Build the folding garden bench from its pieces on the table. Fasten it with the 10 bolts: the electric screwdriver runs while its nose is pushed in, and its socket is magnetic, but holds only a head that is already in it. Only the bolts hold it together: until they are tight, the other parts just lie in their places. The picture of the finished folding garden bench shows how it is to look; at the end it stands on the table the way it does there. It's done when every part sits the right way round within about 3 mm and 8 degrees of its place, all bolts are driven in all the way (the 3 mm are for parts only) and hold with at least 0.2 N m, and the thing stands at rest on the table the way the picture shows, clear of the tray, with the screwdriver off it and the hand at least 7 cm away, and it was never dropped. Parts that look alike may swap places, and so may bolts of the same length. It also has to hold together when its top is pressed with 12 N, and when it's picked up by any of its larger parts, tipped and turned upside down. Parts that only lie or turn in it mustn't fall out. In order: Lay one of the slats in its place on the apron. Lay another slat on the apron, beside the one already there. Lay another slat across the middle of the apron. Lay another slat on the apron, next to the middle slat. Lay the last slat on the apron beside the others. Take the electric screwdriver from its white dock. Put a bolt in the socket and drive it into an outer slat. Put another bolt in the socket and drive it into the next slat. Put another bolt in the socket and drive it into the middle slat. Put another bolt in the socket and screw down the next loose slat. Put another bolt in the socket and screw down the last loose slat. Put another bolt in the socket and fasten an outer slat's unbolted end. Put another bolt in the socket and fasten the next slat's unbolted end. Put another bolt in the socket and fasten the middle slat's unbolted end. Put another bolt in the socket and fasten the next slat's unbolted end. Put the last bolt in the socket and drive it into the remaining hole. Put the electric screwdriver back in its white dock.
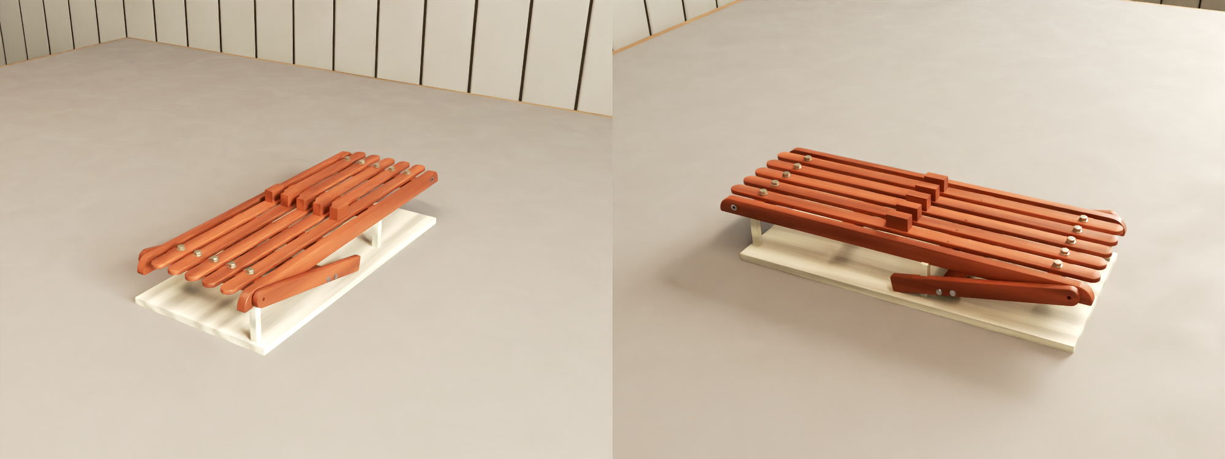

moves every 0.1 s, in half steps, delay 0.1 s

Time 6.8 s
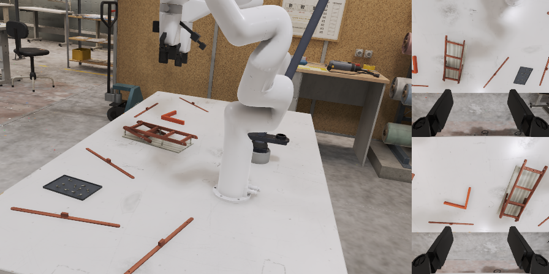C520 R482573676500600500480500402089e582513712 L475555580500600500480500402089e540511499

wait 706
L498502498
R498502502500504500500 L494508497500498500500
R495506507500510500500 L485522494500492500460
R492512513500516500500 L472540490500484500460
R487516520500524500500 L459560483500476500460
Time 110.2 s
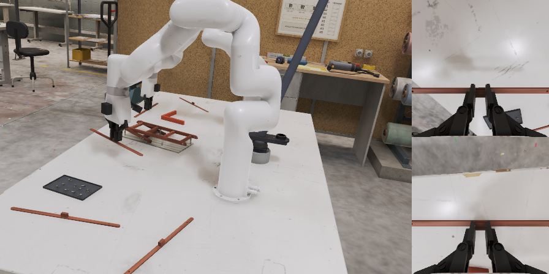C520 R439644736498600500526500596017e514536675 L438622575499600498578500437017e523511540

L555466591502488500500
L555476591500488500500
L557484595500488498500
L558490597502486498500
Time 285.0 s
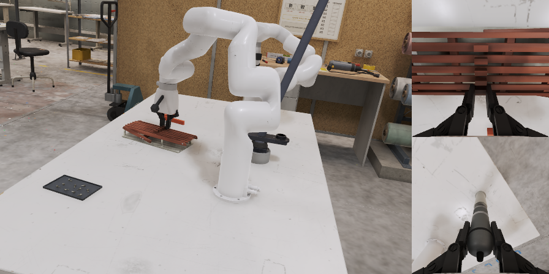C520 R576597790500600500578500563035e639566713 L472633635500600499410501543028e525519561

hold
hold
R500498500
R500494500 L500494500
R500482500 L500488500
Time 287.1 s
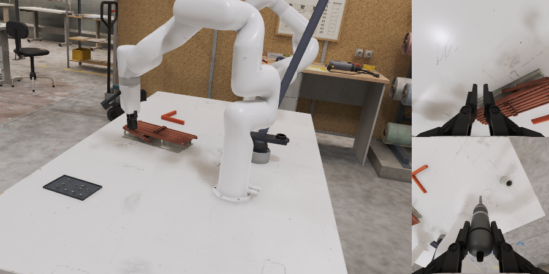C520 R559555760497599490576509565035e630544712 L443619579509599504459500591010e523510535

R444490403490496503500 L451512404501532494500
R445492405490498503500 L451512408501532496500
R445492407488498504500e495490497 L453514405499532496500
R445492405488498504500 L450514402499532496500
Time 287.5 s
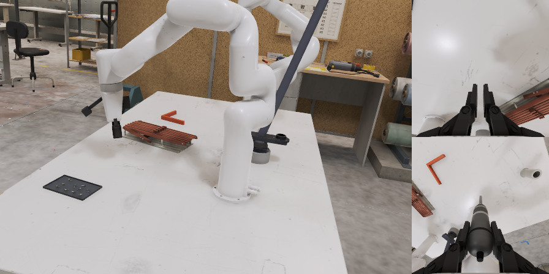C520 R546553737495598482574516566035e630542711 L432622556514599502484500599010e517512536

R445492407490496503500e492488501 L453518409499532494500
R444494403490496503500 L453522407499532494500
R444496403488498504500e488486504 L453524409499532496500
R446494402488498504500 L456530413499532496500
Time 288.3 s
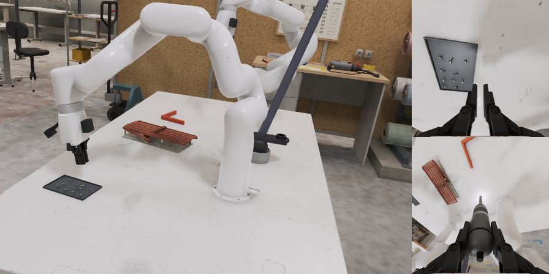C520 R524552699494595470570526566035e623534711 L415633522520598495527500596010e494524539

R447496404488498504500 L487540478498512498500
R447496404488498504500e468472504 L493526491498506500500
R446498402488498504500 L497516494
R445498405488498504500
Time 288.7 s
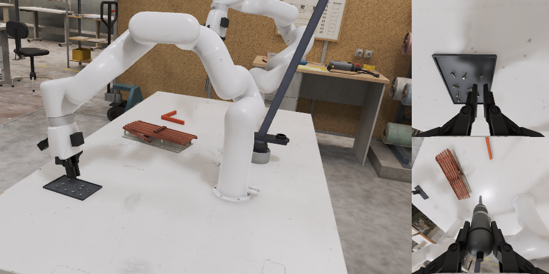C520 R512552676493592462568532565035e616527711 L412641517521597492535500594010e490528539

R445496405490498503500e456468500 L500504500
R445498409490498503500 L500500500
R443498405488498504500
R443500405488498504500
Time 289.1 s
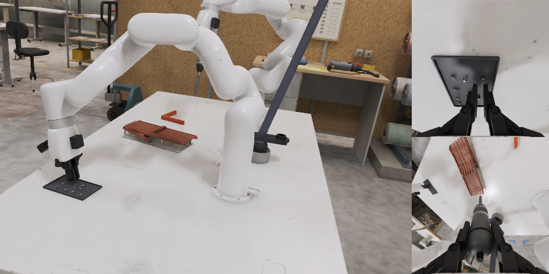C520 R502552658493590457567537565035e606519710 L412641517521597492535501594010e490528539

R445502405488498504500
R444502403488498504500
R447500406488498504500e439472480
R445500405488498504500
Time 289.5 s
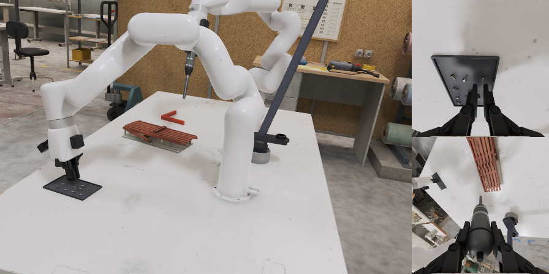C520 R490553635493586450565542563035e593512705 L412641517521597492535501594010e490528539

R445502407488498504500
R444504403488498504500
R447504404488498504500
R447506404488498504500
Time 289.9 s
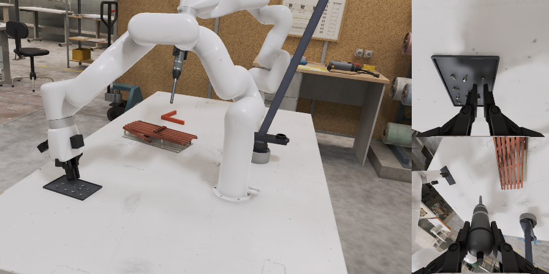C520 R479555614494582444563547562035e579508695 L412641517521597492535501594010e490528539

R449510406488500504500
R450514412488500504500
R461520423490498503500
R467518436490500503500
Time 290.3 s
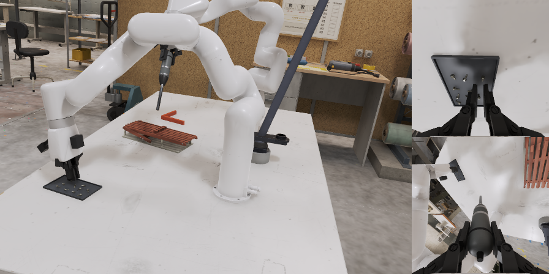C520 R470558597494579439562551560035e566507684 L412641517521597492535501594010e490528539

R478516457
R485508478497500505500
R491502491
R497500496
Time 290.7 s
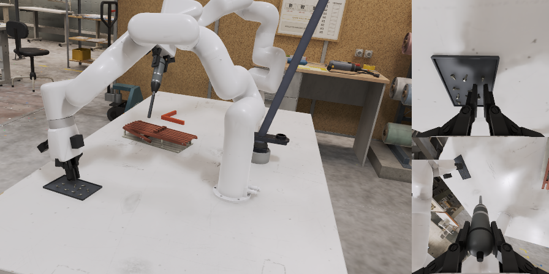C520 R467562588493577436561554559035e563508680 L412641517521597492535501594010e490528539

hold
hold
hold
R500496500498500500500
hold
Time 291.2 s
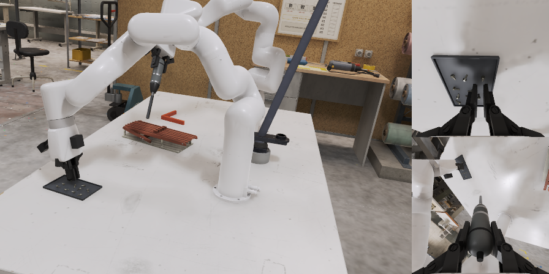C520 R466562588493577436560554558035e563508680 L412641517521597492535501594010e490528539

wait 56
L500500502500502500500
L499502504
L499502504502502500500
L498502502500502500500
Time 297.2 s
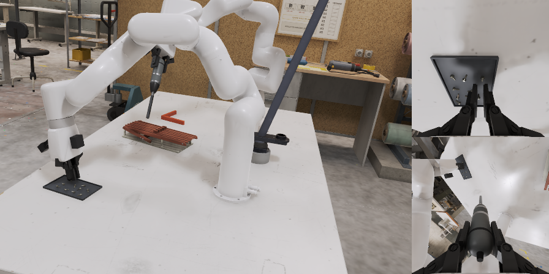C520 R466562588493577436560554558035e563508680 L412641517521597492536500593010e490528539

L500502500
L500504502
L502506500
L500508500
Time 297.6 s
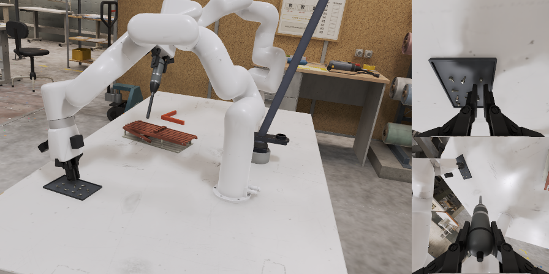C520 R466562588493577436560554558035e563508680 L412642517521597491537501593010e490528539

L500508500
L500508500
L500504498
L500506500
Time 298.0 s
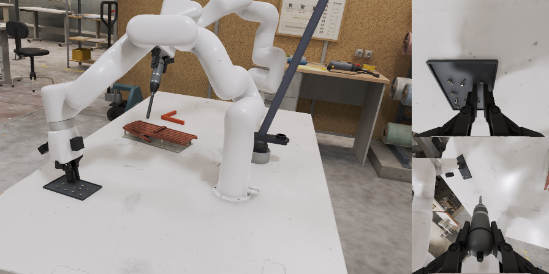C520 R466562588493577436560554558035e563508680 L412643517521597491536501593010e489529539

hold
hold
L500502502
hold
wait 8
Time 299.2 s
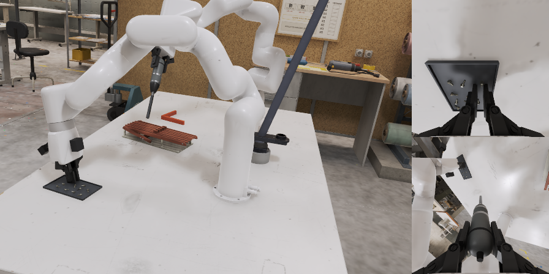C520 R466562588493577436560554558035e563508680 L412644517521597491536501593010e489529539

hold
hold
hold
hold
L500502502500500500490
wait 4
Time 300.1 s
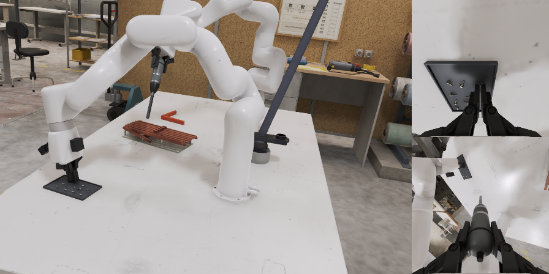C520 R466562588493577436560554558035e563508680 L412644518521597491536500593002e489529539

hold
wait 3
L500500500
L500498500
L500494500
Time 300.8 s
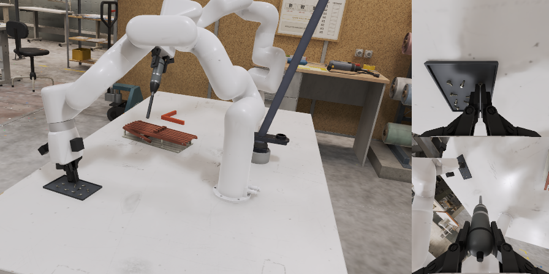C520 R466562588493577436560554558035e563508680 L412644517521597491536501593002e489529539

L500488500
L500484500
L500486500
L500490500
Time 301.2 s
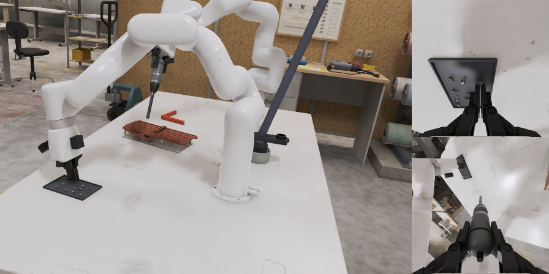C520 R466562588493577436560554558035e563508680 L412641517521597491536501593002e490528539

hold
hold
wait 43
L500498500
L500496500
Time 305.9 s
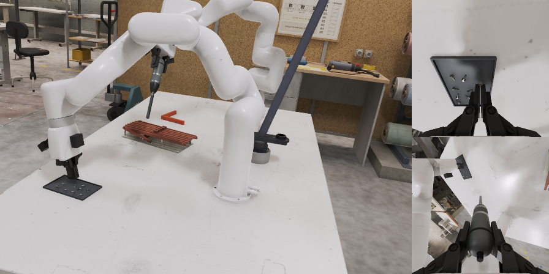C520 R466562588493577436560554558035e563508680 L412640517521597491536501593002e490527539

L500490500502502502500
L504480501503508504500
L510470503503514506500
L519462507505522509500
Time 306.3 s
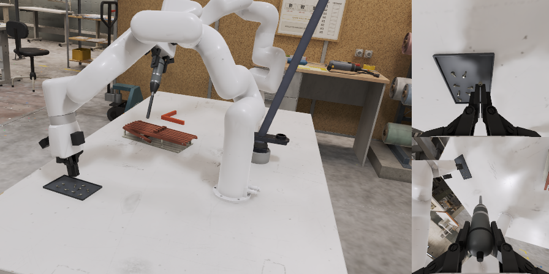C520 R466562588493577436560554558035e563508680 L413636518517598492543500590002e494524538

L528460510508526511500
L536462515508530515500
L545468522510534515500
L549472522510536515500
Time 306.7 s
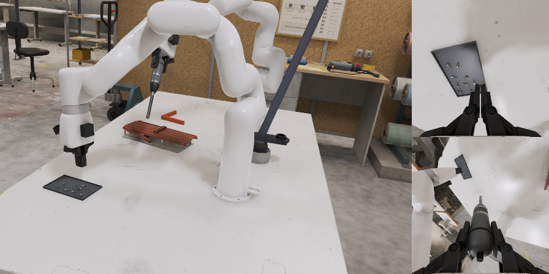C520 R466562588493577436560554558035e563508680 L420629521507600495560500580002e508515533

L551476519512534513500
L552478523514534510500
L552478523514532510500
L554478523515534510500
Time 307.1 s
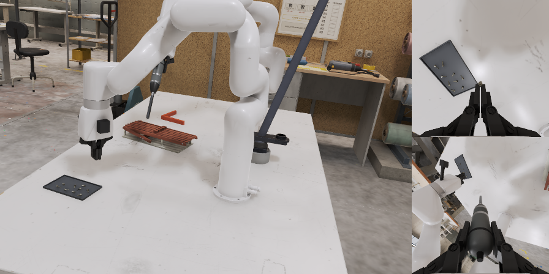C520 R466562588493577436560554558035e563508680 L433623526497600505580500560002e523509525

L554480525515534510500
L552482525515534508500
L550482528517534508500
L550482528517534506500
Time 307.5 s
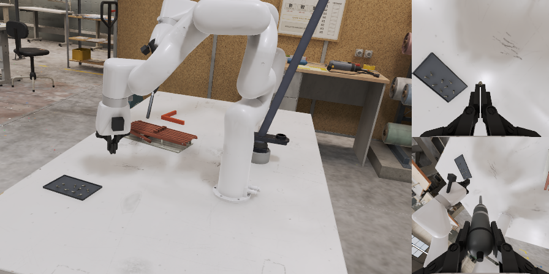C520 R466562588493577436560554558035e563508680 L444619532493598518593500538002e538507518

L552480529517534506500
L552478529519534504500
L548476530518532502500e549512457
L547474532518534502500
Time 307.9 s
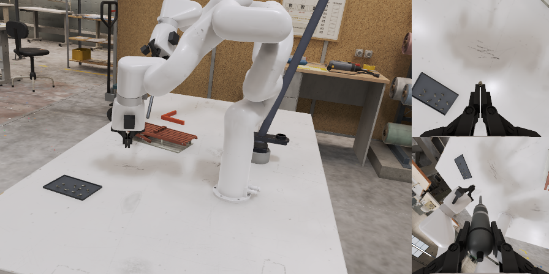C520 R466562588493577436560554558035e563508680 L454614538496595532599500513002e550509510

L543474533518534500500
L535470532516530500500
L526470531514526498500
L516472526510518499500
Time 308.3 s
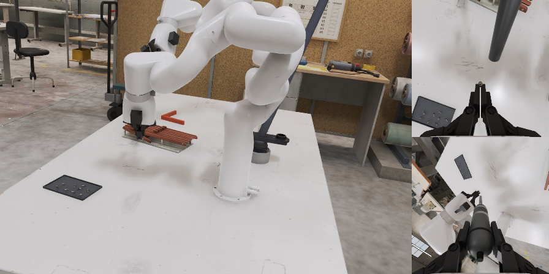C520 R466562588493577436560554558035e563508680 L461609544502591541600500494002e556512503

L509478521506510497500
L502484512
L501494506
hold
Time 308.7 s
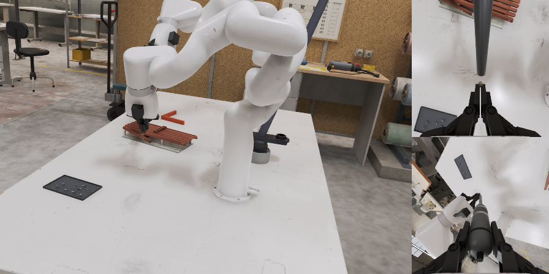C520 R466562588493577436560554558035e563508680 L462606547505590543599499490002e557512502

L500500500
hold
L500500500500500502500
L500500500
hold
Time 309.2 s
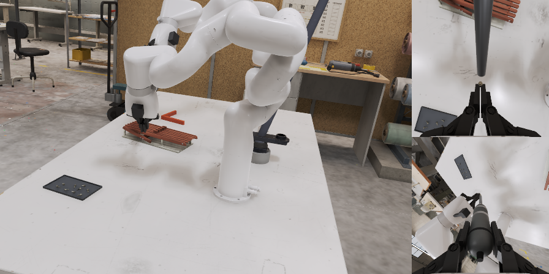C520 R466562588493577436560554558035e563508680 L462606547504590543599500490002e557513502

hold
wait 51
L501496504
L503490508
L504486512
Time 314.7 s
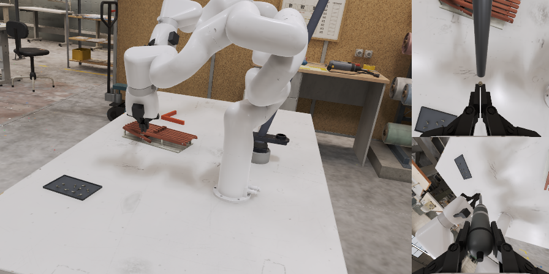C520 R466562588493577436560554558035e563508680 L462605548504590543599500490002e558513502

L501486510
L501488510502502500500
L501488510
L501488508
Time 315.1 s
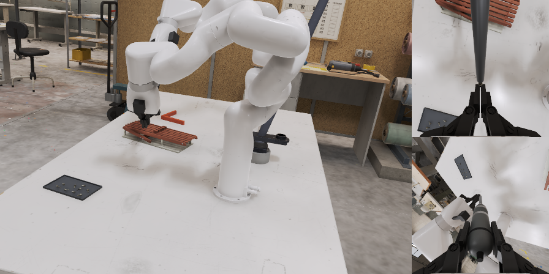C520 R466562588493577436560554558035e563508680 L463602550505590544599500489002e558513501

L501490506
L501492504
L501494506
hold
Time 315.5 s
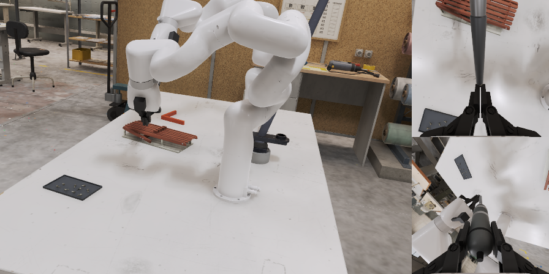C520 R466562589493577436560554558035e563508680 L463601551505590543599500489002e559513501

hold
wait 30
L498498500
L496500501
L496502501
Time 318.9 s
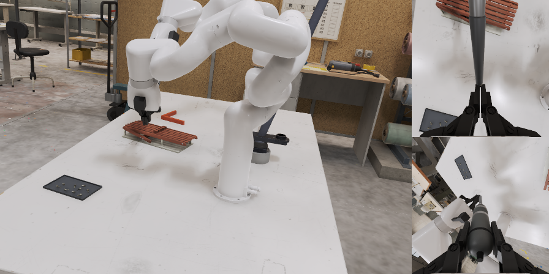C520 R466562589492577436561554558035e563508680 L462601551505590543599500489002e559513501

R502502498 L496502501
L498500500
L502498500
hold
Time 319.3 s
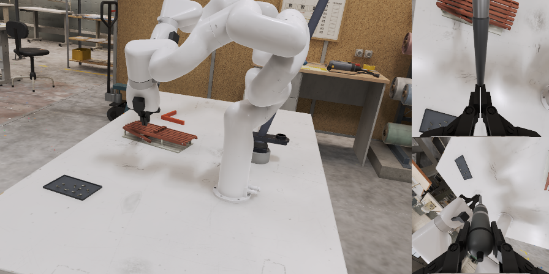C520 R466562588493576436560555558035e563508680 L462601551505590544599500489002e558513502

L500496502
hold
R500500500
hold
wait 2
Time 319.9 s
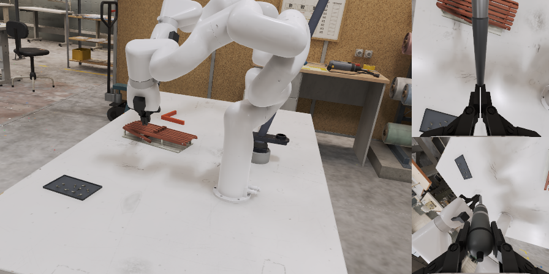C520 R466562589493576436560555558035e563508680 L462601551505590543599500489002e558513502

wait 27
R500500498500498500500
R500500498501488510500
R500500498501476520500
R502502500501470524500
R502500500501470524500
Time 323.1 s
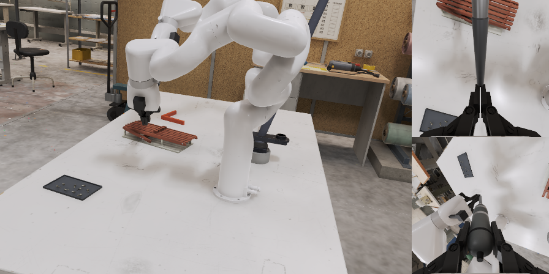C520 R466562589493576436545560566035e563508680 L462601551505590543599500489002e558513502

R502500498503470524500
R500498498503470524500
R500498498503470524500
R500498500501470524500
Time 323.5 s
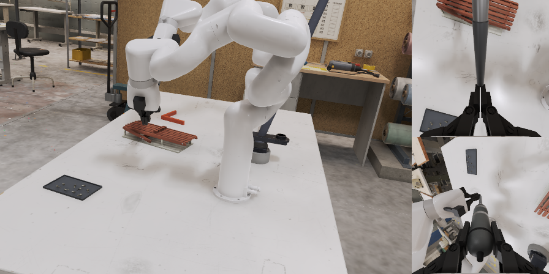C520 R466562588493576436518564574035e563508680 L462601551505590544599500489002e558513501

R500498500503470524500
R500498500503470524500
R500498500503470524500
R500500500502470526500
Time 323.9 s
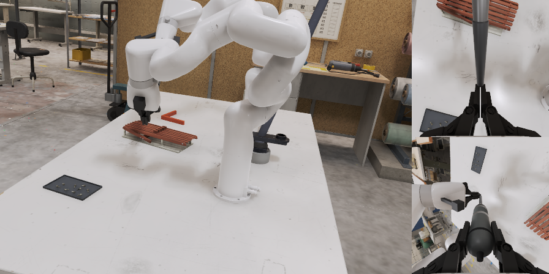C520 R466562588493577436490563577035e563508680 L462601551505590544599500489002e558513501

R500500500501470524500
R500498500503470524500
R502498498503470524500
R502498500503472522500
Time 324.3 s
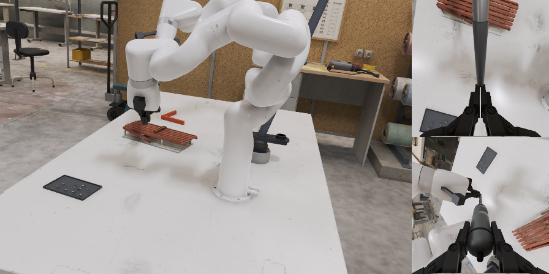C520 R466562588493577436462557573035e563508680 L462601551505590544599500489002e558513501

R502498500500482514500
hold
hold
hold
hold
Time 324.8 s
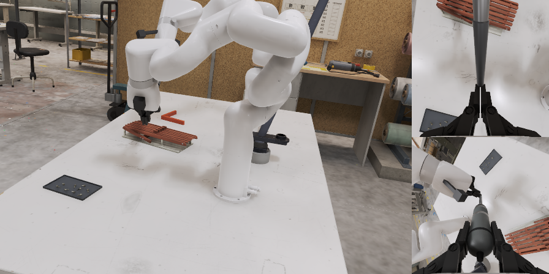C520 R467562588493577436453554570035e563508680 L462601551505590544599500489002e558513501

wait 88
L500502502500500502514
L500502502500500502504
R500496500 L500500500500500500500
R501494504
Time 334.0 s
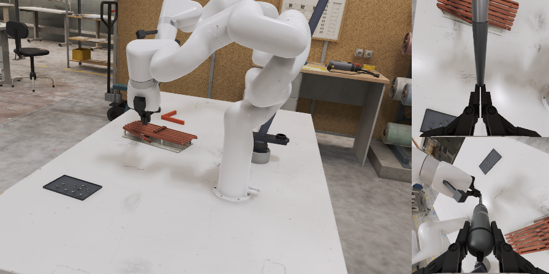C520 R467562588494577436453554570035e563508680 L462601552504590544599501489012e559513501

R496488517502504500500
R494478531506506499500
R489470550512510498500 L500502500
R481472571518516496500 L500506498
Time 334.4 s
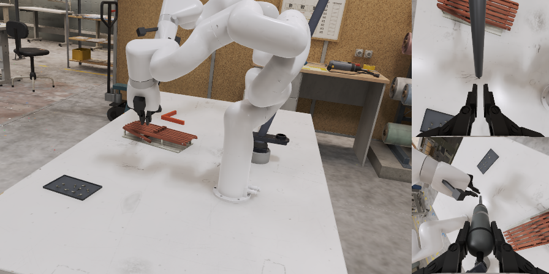C520 R465558596491581442458549576035e564508682 L462601551504590544599501489010e559513501

R473480584524520495500 L502516500498498500500
R466490591525522495500 L505528507494496501500
R461504596527524492500 L510536527490494501510
R459514598527526488500 L515540550488492500500
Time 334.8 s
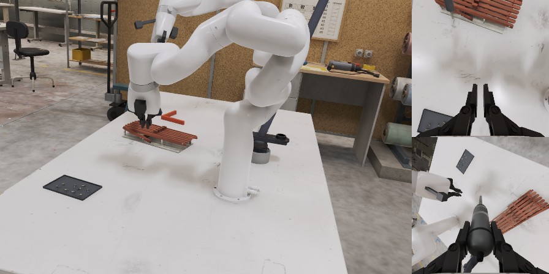C520 R458557615487591461474535590035e564508683 L463607555503592539600500492013e557512503

R458522594527526488500 L520536574486492500500
R456528593527524488500 L525530592484490502500
R458536590526524486500 L526520601484490502500
R461542586526524484500 L526516603484488502500
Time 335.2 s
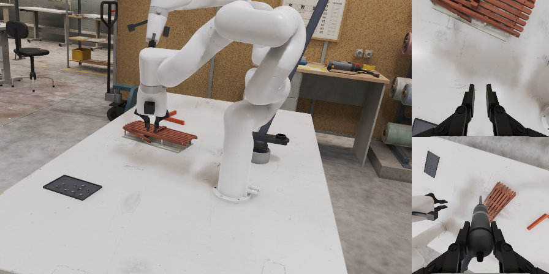C520 R451562632490597479491520597035e558509680 L468613571501595530600500498020e552510508

R464548578524524485500 L524512606484488502500
R470556563522522485500 L524514604484490500500
R478554543516516488500e464514473 L522514606484490500500
R486548528513512492500 L524516606484490498500
